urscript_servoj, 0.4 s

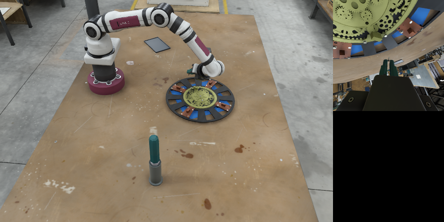R joints 13 66 70 5 104 26, 396 57 818, -38 71 -59, -91 -17 37, 6. Camera 385 -996 1563, -7 72 -69, 100 10 0
servoj([0.2329, 1.1530, 1.2266, 0.0799, 1.8226, 0.4527])
rq_move(236)

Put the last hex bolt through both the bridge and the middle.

servoj([0.4972, 1.2897, 1.0790, 0.1976, 1.9752, 0.0464])
rq_move(255)
